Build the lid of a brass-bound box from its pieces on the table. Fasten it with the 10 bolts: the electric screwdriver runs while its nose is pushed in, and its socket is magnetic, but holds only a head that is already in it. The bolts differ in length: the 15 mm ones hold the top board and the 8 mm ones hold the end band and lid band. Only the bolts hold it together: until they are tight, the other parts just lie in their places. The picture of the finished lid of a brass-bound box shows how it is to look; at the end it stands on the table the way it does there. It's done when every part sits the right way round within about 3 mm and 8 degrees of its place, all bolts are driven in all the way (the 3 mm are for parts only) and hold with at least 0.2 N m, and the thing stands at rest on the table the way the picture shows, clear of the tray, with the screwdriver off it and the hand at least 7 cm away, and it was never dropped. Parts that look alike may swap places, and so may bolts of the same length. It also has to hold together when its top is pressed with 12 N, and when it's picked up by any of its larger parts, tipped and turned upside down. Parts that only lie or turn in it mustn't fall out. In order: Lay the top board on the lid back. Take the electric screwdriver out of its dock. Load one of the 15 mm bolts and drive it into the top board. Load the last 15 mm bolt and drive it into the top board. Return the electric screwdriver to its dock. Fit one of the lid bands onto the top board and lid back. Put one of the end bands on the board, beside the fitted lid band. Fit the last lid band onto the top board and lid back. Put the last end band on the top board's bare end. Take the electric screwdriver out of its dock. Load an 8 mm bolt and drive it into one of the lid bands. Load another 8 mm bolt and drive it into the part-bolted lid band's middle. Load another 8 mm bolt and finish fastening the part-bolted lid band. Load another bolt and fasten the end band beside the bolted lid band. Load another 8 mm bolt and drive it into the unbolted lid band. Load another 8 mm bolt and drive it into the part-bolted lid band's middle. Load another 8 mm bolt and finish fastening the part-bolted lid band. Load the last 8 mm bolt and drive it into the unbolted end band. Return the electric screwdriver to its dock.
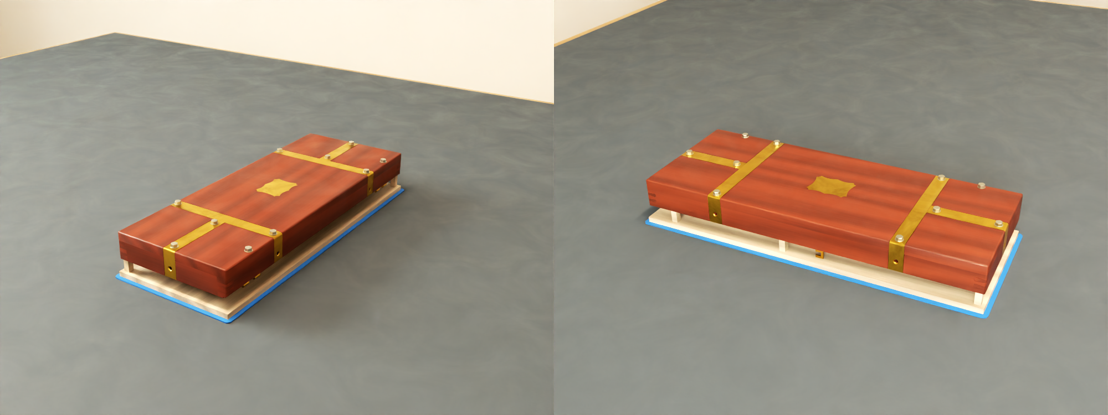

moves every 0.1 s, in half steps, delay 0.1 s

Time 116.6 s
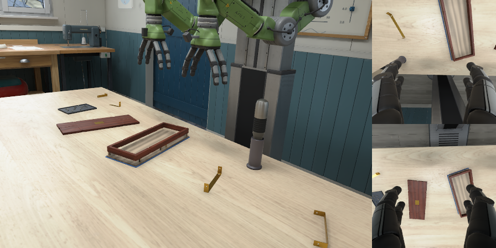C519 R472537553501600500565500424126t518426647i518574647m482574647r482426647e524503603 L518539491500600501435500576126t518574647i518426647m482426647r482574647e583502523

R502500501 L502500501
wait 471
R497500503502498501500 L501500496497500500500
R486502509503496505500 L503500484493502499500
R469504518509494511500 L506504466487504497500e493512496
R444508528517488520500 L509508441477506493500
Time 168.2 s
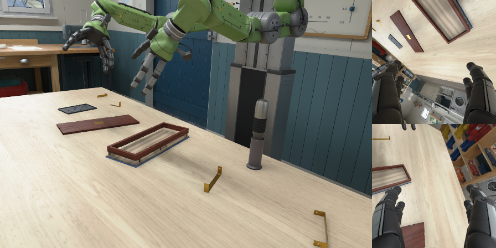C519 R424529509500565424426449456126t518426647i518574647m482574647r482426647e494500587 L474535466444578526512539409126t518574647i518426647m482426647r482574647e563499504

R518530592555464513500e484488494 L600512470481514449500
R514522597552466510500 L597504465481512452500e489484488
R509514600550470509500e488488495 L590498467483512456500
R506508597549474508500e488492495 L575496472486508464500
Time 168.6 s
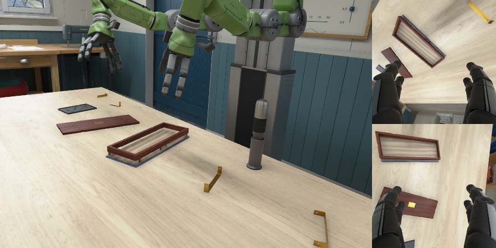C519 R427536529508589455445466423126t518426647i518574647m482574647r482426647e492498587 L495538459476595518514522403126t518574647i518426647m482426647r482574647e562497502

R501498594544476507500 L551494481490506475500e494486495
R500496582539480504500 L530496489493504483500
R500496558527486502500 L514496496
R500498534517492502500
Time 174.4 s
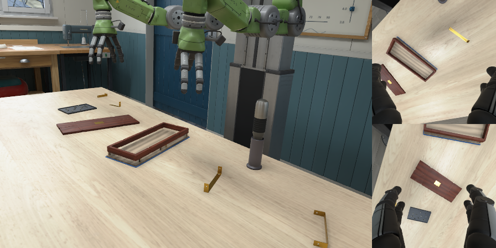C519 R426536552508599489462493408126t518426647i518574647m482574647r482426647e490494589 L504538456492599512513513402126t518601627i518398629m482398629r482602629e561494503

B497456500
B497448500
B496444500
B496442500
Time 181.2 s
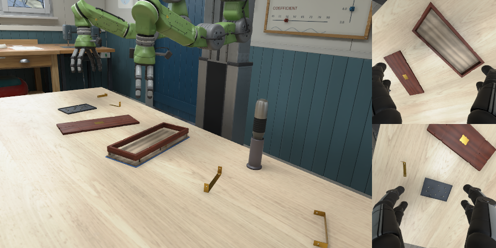C519 R392553597506599487460491409115t518434647i518565647m482565647r482435647e457512636 L467554504493599511520513403126t518593634i518407634m482407634r482593634e525510550

R535532435491520516500t500506500i500489500m500489500r500511500 L452518506501448496500t500495503i500506504m500506504r500494504
R549534437490522518500t500505500i500489500m500489500r500511500 L448518508501444493500t500495503i500506504m500506504r500494504
R566534446487524518500t500506500i500489500m500489500r500511500 L450518509501442493500t500494502i500511505m500511505r500489505
R576532452487522518500t500507500i500489500m500489500r500511500 L450518509500442494500t500486505i500522508m500522508r500478508
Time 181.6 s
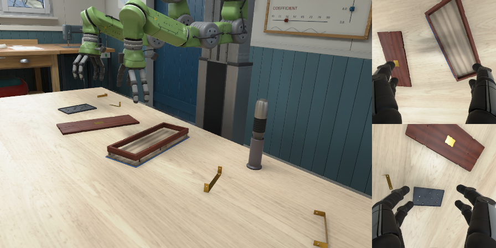C519 R399560584493598482449481416093t518444647i518552647m482552647r482448647e466519636 L457558505494599511555512417126t518583641i518416641m482416641r482584641e519508548

R580530456488522516500t500508500i500489500m500489500r500511500 L453518515500442497500t500480507i500532509m500532509r500468509
R583532456487522515500t500508500i500489500m500489500r500511500 L456518520500440497500t500485505i500523506m500523506r500477506
R585534457484520515500t500509500i500488500m500488500r500512500 L461518524501440496500t500511496i500484494m500484494r500516494
R585534460484520515500t500509500i500495500m500495500r500505500 L465516525501442496500
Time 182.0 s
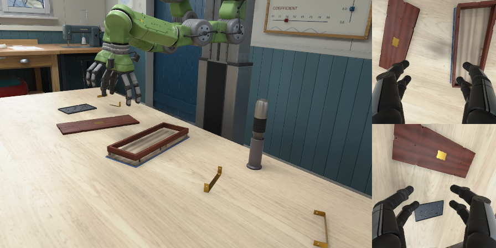C519 R415567573477594476438467429071t518453647i518539647m482539647r482461647e480526644 L447562508495599509585509449103t518564648i518444650m482444650r482556650e512507547

R584534467485518514500t500509500i500495500m500495500r500505500 L471516528500442494500
R585534476484518512500t500511500 L471516530498442496500t500505498
R587534491484518512500t500507499i500486497m500486497r500514497e509516553 L469516529500442497500
R585536502484516512500t500517495i500472491m500472491r500528491 L468516531500440497500
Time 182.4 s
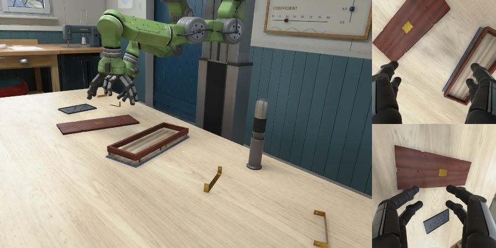C519 R433575566463588471433452443052t518464647i518532647m482532647r482468647e487529654 L440566514496600507599505490126t518581642i518421643m482421643r482579643e508505549

R573536510488514511500t500502500i500501500m500501500r500499500 L469516529500440497500i500499500m500499500r500501500
R557534510491510508500t500498501 L468516528500442497500
R534536506495506503500 L469518529501442496500
R516534500497504500500 L471516528500442497500e478508507
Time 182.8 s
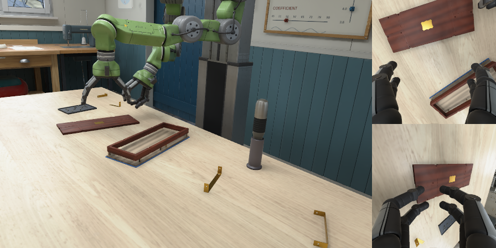C519 R449582567452581468432442455036t518472646i518523645m482523645r482477645e485531663 L433570520496600506594501535126t518581642i518419642m482419642r482581642e503504551

R504526498e500506497 L471516528500442497500
R502516501 L471518528500440497500e477506509
Rr500499500e500494500 L469514529498440499500e477512509
L474520530500442497500
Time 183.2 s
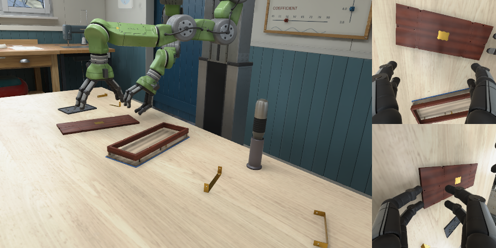C519 R450588566451581467432441457045t518469647i518530647m482530647r482470647e485533663 L425574526497600504569499572126t518581642i518419642m482419642r482581642e498504552

R501496498 L472514529498442499500
L479520530498442499500e482510511
Re500500500 L485518529498442499500
L489518531498440499500e490506512
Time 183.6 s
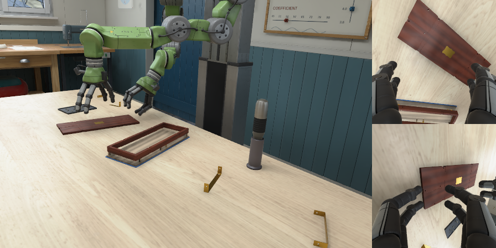C519 R450588567451581468432441456046t518469647i518530647m482530647r482469647e485533663 L420578533498600503532498595126t518581642i518419642m482419642r482581642e493505555

L492514530498440499500
L498520533498442499500e498520514
Re500494500 L500516534498442499500
L504520532498442499500e503512515
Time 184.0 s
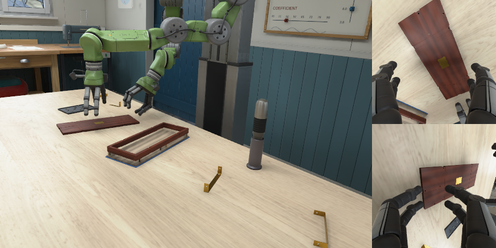C519 R450588567451581467432441456046t518469647i518530647m482530647r482469647e485533663 L417582539499600501488498599126t518581642i518419642m482419642r482581642e492507558

L503520527499448502500
L506530524500458500500
L501526514500472500500
L503532508498486499500
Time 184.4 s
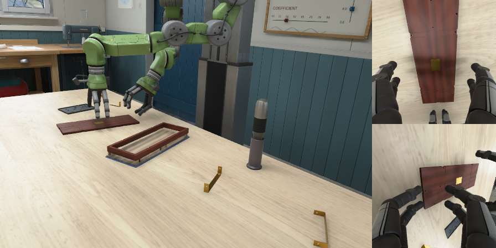C519 R450588567451581468432441456046t518469647i518530647m482530647r482469647e485533663 L417588546500600501449499586126t518581642i518419642m482419642r482581643e492509561

L502524504
L502514504
L503504503502500501500
hold
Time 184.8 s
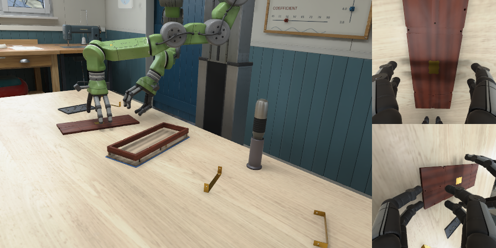C519 R450588567451581468432441456046t518469647i518530647m482530647r482469647e485533663 L417593547500600500445500584126t518581642i518419642m482419642r482581643e491510561

hold
hold
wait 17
L503500500
R502502501 L503504500
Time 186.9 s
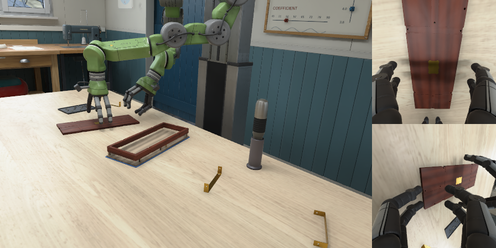C519 R450588567451581468432441456046t518469647i518530647m482530647r482469647e485533663 L418593547500600501445499584126t518581642i518419642m482419642r482581643e491510561

R500506500 L501510498e498512499
R498508499e501504498 L501516498
R497510497 L503520500e498518499
R498512499e500500497 L502518501
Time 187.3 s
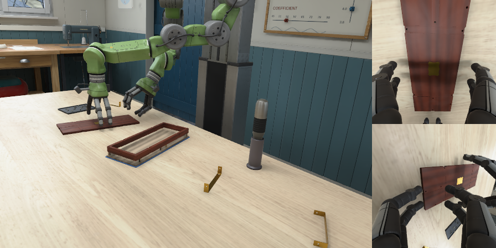C519 R450590567451581468432441456046t518469647i518530647m482530647r482469647e485534663 L418596546500600501445500584126t518581642i518419642m482419642r482581643e491512561

R500514500 L502518501e500518500
R500512500e501498498 L500510500
R500510500 L503508500t500498501i500501501m500501501r500499501e502516501
R501504498e500496500 L500502500t500494503i500505503m500505503r500495503
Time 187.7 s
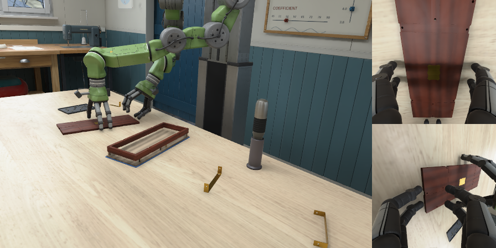C519 R449593566451581468432441456046t518469647i518530647m482530647r482469647e485535662 L418600546500600501445500584126t518581642i518419642m482419642r482581643e491515561

L504508501t500495503
L500502500i500505503m500505503r500495503
L503506500t500502499i500503501m500503501r500498501
Lt500496501i500511504m500511504r500490504
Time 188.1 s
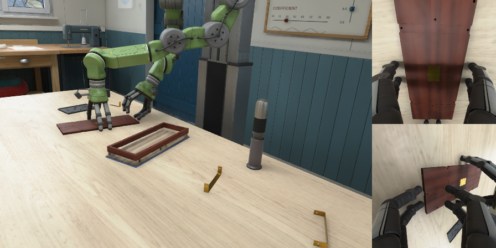C519 R449593566451581468432441456046t518469647i518530647m482530647r482469647e485534662 L417600546500600500445500584126t518576645i518422645m482422645r482577645e490516561

Lt500490503i500519506m500519506r500482506
Lt500488504i500522507m500522507r500478506
Lt500490504i500517506m500518506r500483505
Lt500497502i500508503m500509503r500492503
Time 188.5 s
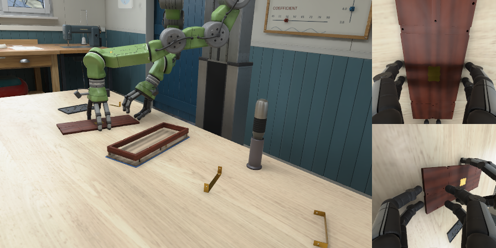C519 R449593566451581468432441456046t518469647i518530647m482530647r482469647e485534662 L417599546500600500445500584122t518569647i518430648m482430648r482569648e490516561

Lt500501500i500505500m500505500r500496500
Lt500507498i500496498m500497498r500504498
hold
Lt500507498i500494498m500494499r500507498
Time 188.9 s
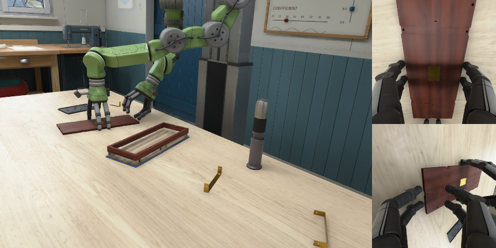C519 R449593566451581468432441456046t518469647i518530647m482530647r482469647e485534662 L417599546500600500445500584119t518568649i518433648m482432648r482567648e490516561

Lt500499499i500501499m500501500r500500499
Lt500494501i500508501m500508501r500493501
Lt500489502i500516503m500516503r500484503
Lt500486503i500521504m500522504r500478504
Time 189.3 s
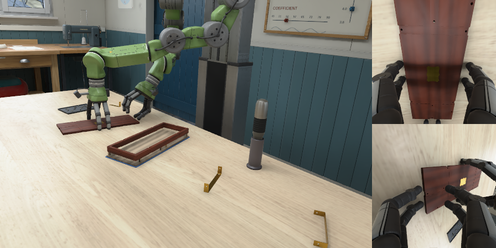C519 R449593566451581468432441456046t518469647i518530647m482530647r482469647e485534662 L417600546500600500445500584125t518571647i518431647m482430647r482570647e490516561

Lt500488503i500520504m500521504
Lt500490502i500518503m500519503r500482503
Lr500482502
Lt500491501
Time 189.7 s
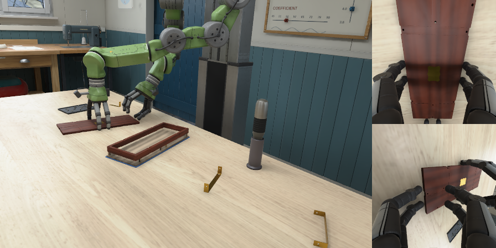C519 R449593566451581468432441456046t518469647i518530647m482530647r482469647e485534662 L417599546500600500445500584113t518564649i518435648m482435648r482564648e490516561

Li500518502
hold
Li500519503
Li500518503
Lt500492502i500517503m500518503r500483503
Lm500517503
Lt500493502r500484503
Lm500518503r500483503
L507510504t500492502i500518503
L507506504e509514502
L507502504
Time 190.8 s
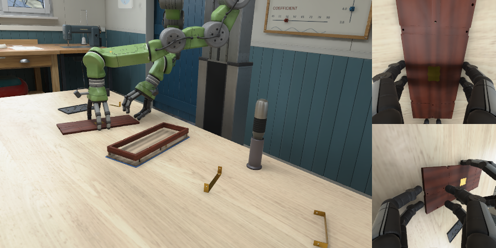C519 R449593566451581468432441456046t518469647i518530647m482530647r482469647e485534662 L417599546500600500445500584113t518564649i518436648m482435648r482564648e490516561

L506496502t500492501e507512501
Re500494500 L503492503501500498500r500482502
L502488501504500495500t500491501
L500484500505500494500m500516502e482490493
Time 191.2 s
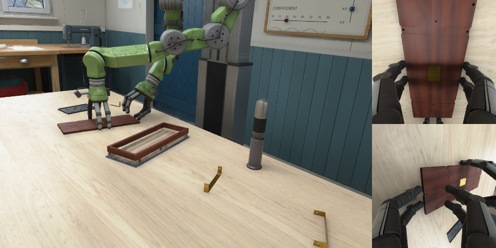C519 R449593566451581467432441456046t518469647i518530647m482530647r482469647e485535662 L417598546501600501446500584113t518565648i518436648m482436648r482564648e491517561

L501486498505500494500i500516503
L498484499504500495500t500492502r500483503
L500486500504500495500i500515502m500514502e485492495
Re500494500 Li500514502r500484502
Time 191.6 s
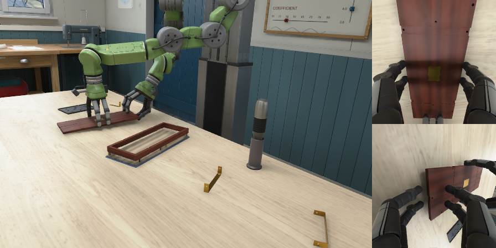C519 R449593566451581468432441456046t518469647i518530647m482530647r482469647e485535662 L417596546505600504446500584113t518565648i518436648m482436648r482565648e488515560

R498498499 Li500514502r500483503e494500498
R494498495 L500496500500500500500t500491502i500516503m500515503r500481503
R489502491 L503500500
R486500488499498502500
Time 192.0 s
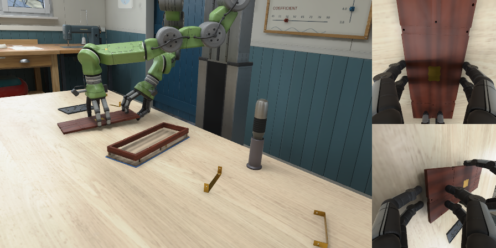C519 R448593565451581468432441456046t518469647i518530647m482530647r482469647e485535662 L417596546507600505446499584113t518565648i518436648m482436648r482565648e487515559

R485500490 L503500500m500516502
R488500492 L503502500499500502500
R492500493 L503504500t500494501i500511502m500510502r500488502
R497498497 Lt500499501i500502501m500502501r500497501
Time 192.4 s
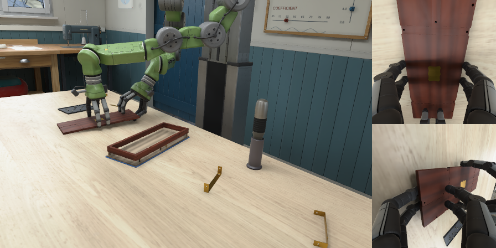C519 R444594563451581467432441456046t518469647i518530647m482530647r482469647e486536659 L417596546506600504446500584113t518565648i518436648m482436648r482565648e487515559

Lt500501500i500499500m500499500r500501500
Rt500501500 Lt500501500i500499500m500499500r500501500
Lt500502500i500498500m500498500r500502500
Lt500502500i500498500m500497500r500502500
Rt500502500 Lt500507499i500493499m500493499r500506500
L502500501r500506499
Lt500505498i500495499m500495499r500505499
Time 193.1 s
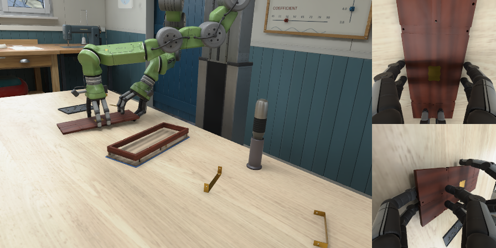C519 R444593563451581467432441456046t518468647i518530647m482530647r482469647e486536659 L417596546506600504446500584122t518570648i518431648m482431648r482569647e487515559

Li500497499
hold
Rt500502499
Lm500499500r500501500
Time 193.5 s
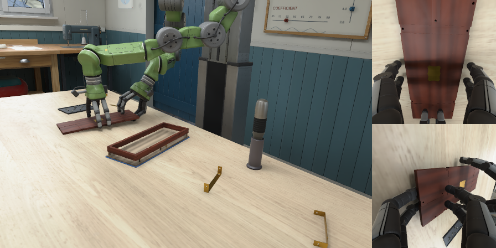C519 R444593563451581467432441456045t518469647i518530647m482530647r482469647e486536659 L417597546506600504446500584126t518575646i518426646m482426646r482574646e487515559

hold
hold
hold
hold
hold
Rt500500501
hold
hold
hold
Rt500501499
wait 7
Rt500502500
hold
hold
hold
Rt500501500
hold
hold
hold
hold
hold
hold
L504502501
Rt500501500 L503502503498502499500e500510503
hold
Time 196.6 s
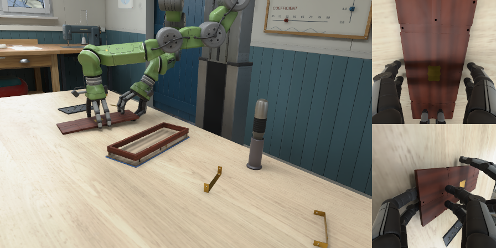C519 R444593563451581467432441456045t518469647i518530647m482530647r482469647e486536659 L417597546506600504446500584126t518575646i518426646m482425646r482575646e487515559

L502500501
hold
Lt500494500i500504500m500506500r500494500
Lt500489500i500510500m500511500r500489500
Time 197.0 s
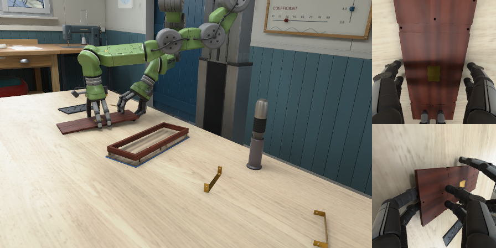C519 R444593563451581467432441456045t518469647i518530647m482530647r482469647e486537659 L417597546507600504446501584126t518575646i518426646m482425646r482575646e487517560

Lt500493501i500503501m500503501r500497501
Rt500501499 Lt500495502i500508502m500508502r500492502
Lt500491502i500514503m500515503r500486503
Lt500488502i500520503m500521503r500480503
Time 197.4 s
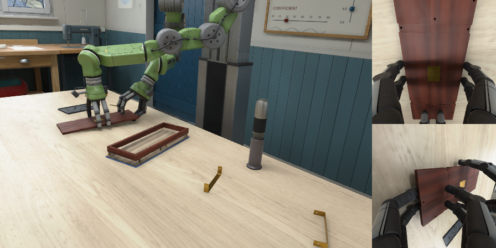C519 R444593563451581467432441456045t518469646i518530647m482530647r482469647e486537659 L417597546507600504446500584116t518565648i518433648m482434648r482566648e487517560

L502496501
hold
hold
Rt500500501
Lm500516503
L503498500
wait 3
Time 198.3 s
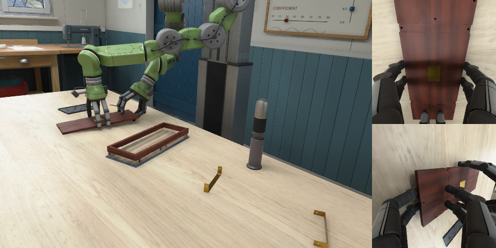C519 R444593563451581467432441456046t518469647i518530647m482530647r482469647e486537659 L417597546507600504446500584112t518564648i518435648m482436648r482564648e487517560

hold
Rt500500499
hold
hold
hold
hold
Rt500500501
hold
Li500515503
hold
hold
Li500516503
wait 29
Lt500489502i500515503
hold
hold
hold
hold
hold
hold
hold
hold
hold
L502496501
R506500502 L502494501e502506501
R509498505 L503492500
R516496509
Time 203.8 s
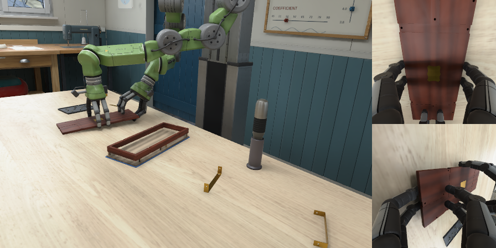C519 R445594563451581467432441456045t518469647i518530647m482530647r482469647e486537659 L417597547507600504446500584112t518564648i518435648m482436648r482564648e487517560

R522494514 L501494498
R528488519 L503494500
R534476522e494498522 L503492500
R537458521e492502522 L504486501
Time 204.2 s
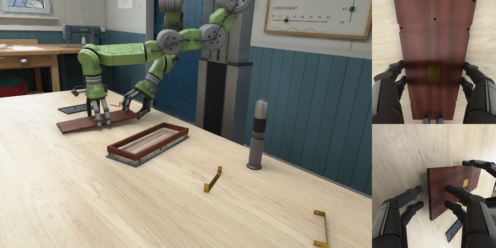C519 R449591566451581467432441456045t518469647i518530647m482530647r482469647e485536663 L417596546507600504446500584112t518564648i518435648m482436648r482564648e487517560

R537440521e490506518 L504478498
R530422518e492508509 L511470494500498500500
R521412516e494512498 L516464488500496500500
R516414512e496512489 L524460481499494502500
